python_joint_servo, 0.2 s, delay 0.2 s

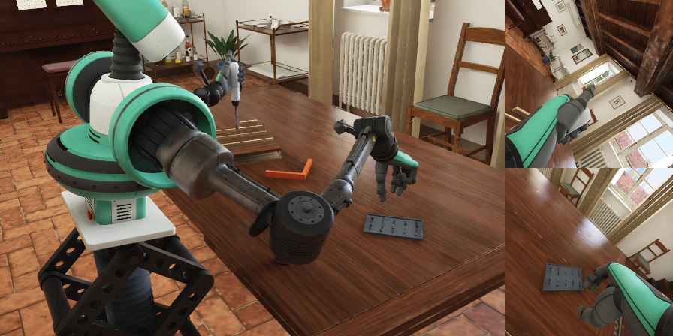R joints 48 61 -36 106 57 -69 23, 560 -286 153, 1 1 -100, 98 17 1, 36, tips 14 21 124, 23 72 126, 6 72 126, -10 40 66, -21 39 59. L joints 39 83 -49 124 146 68 24, 564 377 338, 94 -25 23, -24 -97 -6, 0, tips 66 -96 78, 21 -41 86, 5 -35 78, -11 -33 73, -28 -42 75. Torso joints 230. Base. Camera -230 -1033 706, 44 79 -41, 86 -50 -4
right.servo_j([0.843, 1.057, -0.628, 1.848, 0.992, -1.201, 0.402])
right.gripper.move(0.036)
right.move_thumb(0.014, 0.021, 0.124)
right.move_index(0.023, 0.072, 0.126)
right.move_middle(0.006, 0.072, 0.126)
right.move_ring(-0.010, 0.040, 0.066)
right.move_little(-0.021, 0.039, 0.059)
left.servo_j([0.679, 1.451, -0.860, 2.170, 2.542, 1.180, 0.413])
left.gripper.move(0.000)
left.move_thumb(0.066, -0.096, 0.078)
left.move_index(0.021, -0.041, 0.086)
left.move_middle(0.005, -0.035, 0.078)
left.move_ring(-0.011, -0.033, 0.073)
left.move_little(-0.028, -0.042, 0.075)
torso.move(0.230)
base.move(0.000, 0.000, 0.000)

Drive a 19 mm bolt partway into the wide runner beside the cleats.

right.servo_j([0.842, 1.058, -0.627, 1.849, 0.992, -1.200, 0.402])
right.move_thumb(0.015, 0.021, 0.124)
right.move_ring(-0.010, 0.041, 0.066)
right.move_little(-0.022, 0.039, 0.059)
left.servo_j([0.700, 1.443, -0.814, 1.987, 2.636, 1.167, 0.368])
left.move_thumb(0.064, -0.095, 0.080)
left.move_index(0.021, -0.041, 0.078)
left.move_middle(0.005, -0.037, 0.071)
left.move_ring(-0.011, -0.034, 0.068)
left.move_little(-0.028, -0.043, 0.074)
